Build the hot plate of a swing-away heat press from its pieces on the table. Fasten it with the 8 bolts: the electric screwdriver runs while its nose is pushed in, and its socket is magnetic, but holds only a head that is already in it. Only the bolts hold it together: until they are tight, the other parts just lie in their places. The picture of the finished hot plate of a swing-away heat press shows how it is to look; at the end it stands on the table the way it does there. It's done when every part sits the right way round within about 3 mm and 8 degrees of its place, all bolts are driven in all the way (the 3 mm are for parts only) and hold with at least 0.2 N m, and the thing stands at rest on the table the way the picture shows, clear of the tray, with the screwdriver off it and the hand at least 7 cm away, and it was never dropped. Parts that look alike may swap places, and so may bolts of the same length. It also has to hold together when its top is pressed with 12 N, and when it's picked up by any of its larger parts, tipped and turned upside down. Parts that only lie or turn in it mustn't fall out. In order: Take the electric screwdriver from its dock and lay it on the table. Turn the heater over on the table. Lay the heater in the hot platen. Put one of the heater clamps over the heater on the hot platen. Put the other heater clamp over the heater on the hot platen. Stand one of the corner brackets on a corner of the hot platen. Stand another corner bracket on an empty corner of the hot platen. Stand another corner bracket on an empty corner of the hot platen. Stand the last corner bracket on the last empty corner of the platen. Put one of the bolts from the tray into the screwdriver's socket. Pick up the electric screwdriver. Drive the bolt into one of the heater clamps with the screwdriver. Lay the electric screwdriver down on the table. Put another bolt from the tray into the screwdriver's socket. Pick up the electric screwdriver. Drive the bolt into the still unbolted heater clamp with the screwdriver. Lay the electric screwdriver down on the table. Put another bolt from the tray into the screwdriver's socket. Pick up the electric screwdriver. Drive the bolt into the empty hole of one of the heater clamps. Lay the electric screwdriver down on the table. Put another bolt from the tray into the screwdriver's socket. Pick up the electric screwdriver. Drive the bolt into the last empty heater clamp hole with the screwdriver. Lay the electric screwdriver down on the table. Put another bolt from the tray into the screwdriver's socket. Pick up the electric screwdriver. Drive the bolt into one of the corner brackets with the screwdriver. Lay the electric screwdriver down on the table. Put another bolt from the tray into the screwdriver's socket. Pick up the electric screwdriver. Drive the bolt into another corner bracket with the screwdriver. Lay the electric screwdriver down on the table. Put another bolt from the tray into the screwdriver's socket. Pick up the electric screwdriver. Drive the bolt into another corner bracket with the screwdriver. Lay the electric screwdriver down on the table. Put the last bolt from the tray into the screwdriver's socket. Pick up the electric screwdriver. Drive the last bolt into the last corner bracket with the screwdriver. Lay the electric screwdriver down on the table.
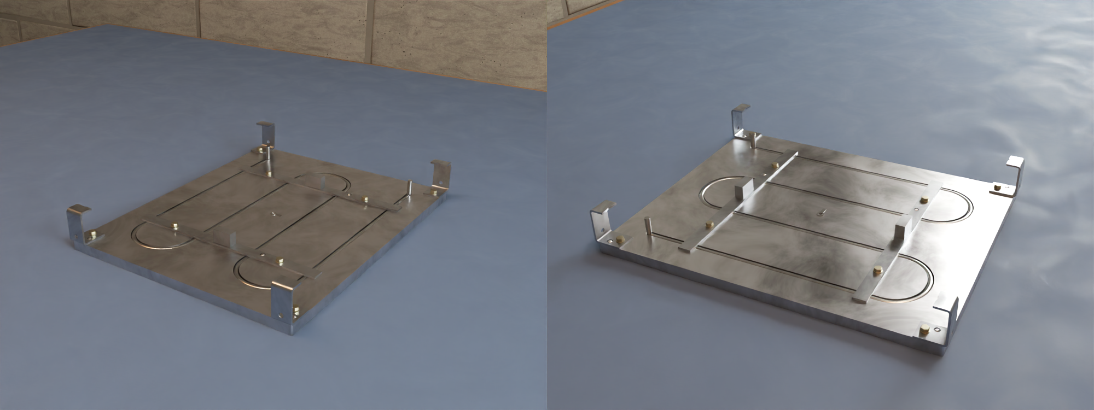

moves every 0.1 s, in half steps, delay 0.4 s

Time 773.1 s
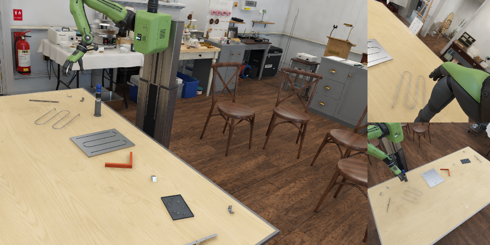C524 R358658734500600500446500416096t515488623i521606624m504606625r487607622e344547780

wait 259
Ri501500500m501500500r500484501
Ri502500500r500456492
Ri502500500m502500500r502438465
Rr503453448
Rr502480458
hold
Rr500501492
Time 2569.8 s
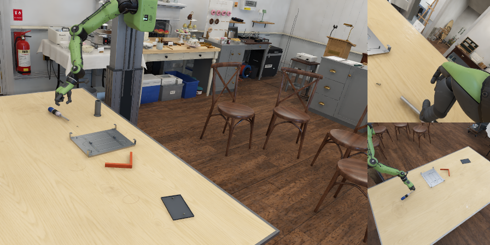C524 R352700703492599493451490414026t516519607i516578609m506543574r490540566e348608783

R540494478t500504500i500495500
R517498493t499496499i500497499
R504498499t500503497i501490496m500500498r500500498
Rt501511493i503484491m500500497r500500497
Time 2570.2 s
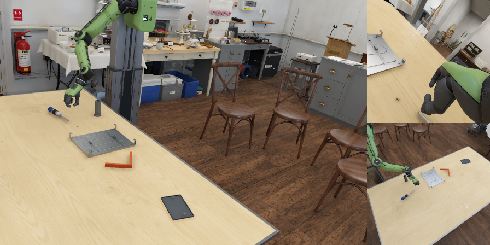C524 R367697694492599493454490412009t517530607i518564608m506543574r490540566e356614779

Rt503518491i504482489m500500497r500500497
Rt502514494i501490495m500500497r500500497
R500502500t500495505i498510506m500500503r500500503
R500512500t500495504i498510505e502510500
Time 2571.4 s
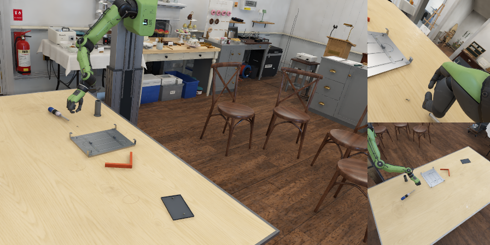C524 R371706692493600493455491411003t518534606i518560608m506543574r490540566e360624777

hold
hold
hold
hold
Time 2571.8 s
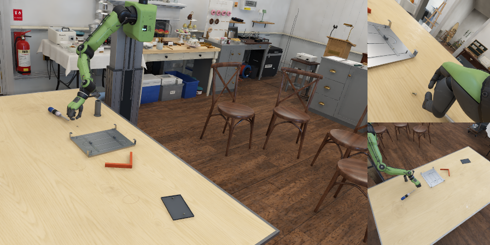C524 R371716692493600493455491411003t518534606i518560608m506543574r490540566e361634777

hold
hold
hold
hold
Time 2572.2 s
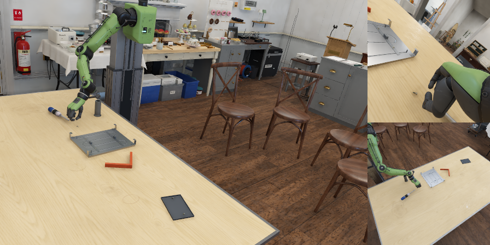C524 R371717692493599492455490411003t518534606i518560608m506543574r490540566e360636777

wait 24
R502504500
R506512499502502498500
R511520498503502496500
R513522498503502496500
R510520500503502496500
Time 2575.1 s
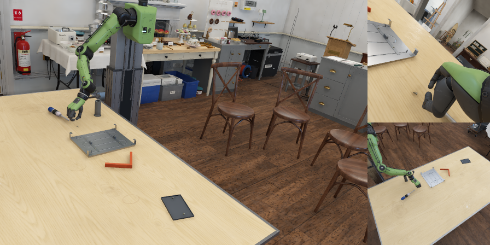C524 R371717692493599492455490411003t518534606i518560608m506543574r490540566e360637777

R510516500
R506510501500502498500
hold
hold
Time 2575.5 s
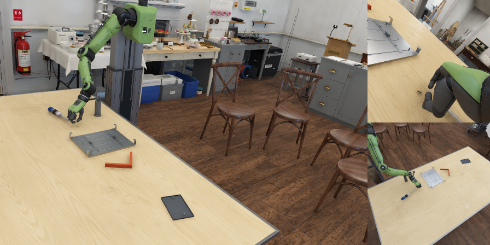C524 R373721692495600494453492412003t518534606i518560608m506543574r490540566e363639777

hold
hold
hold
hold
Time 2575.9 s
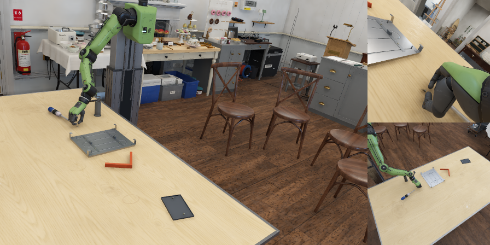C524 R374723692496600495452494412003t518534606i518560608m506543574r490540566e366640777

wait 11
R503502496500498500500
R505504495500494500500
R508508491500492500500
R508510491500492500500
R507510493
R507508497500498500500
hold
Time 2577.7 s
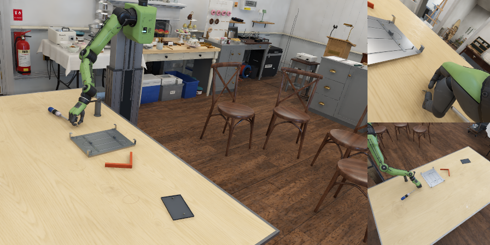C524 R375724691496600495455494411003t518534606i518560608m506543574r490540566e366641776

hold
hold
hold
hold
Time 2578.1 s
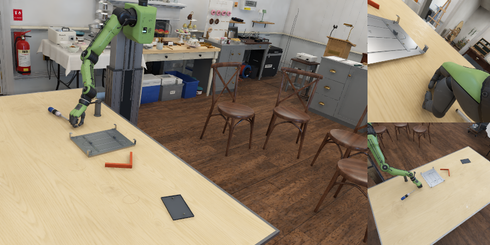C524 R376726690497600495457494410003t518534606i518560608m506543574r490540566e369642775

hold
R500502500
R500504500500498500500
hold
hold
R500500500
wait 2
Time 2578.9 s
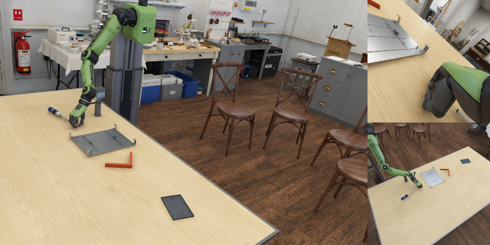C524 R376726690497600495458494409003t518534606i518560608m506543574r490540566e369642775

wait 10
R500502500
hold
hold
hold
Rt500499501
hold
hold
hold
hold
Rt500500501i500498500
Rt500504501i500495500
hold
Ri500495500
Rt500502500i501495500
Ri501495500
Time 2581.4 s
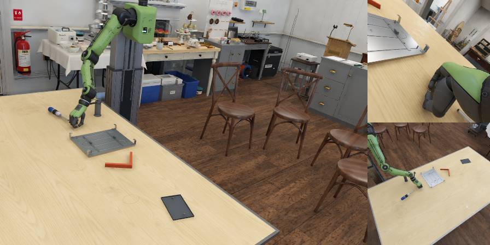C524 R376726690497600495458494409002t517535606i518559608m506543574r490540566e369642775

Rt500498499i500499499
Rt500502498i500497498m500500499r500500499
Rt501503498i501496498m500500497r500500497
hold
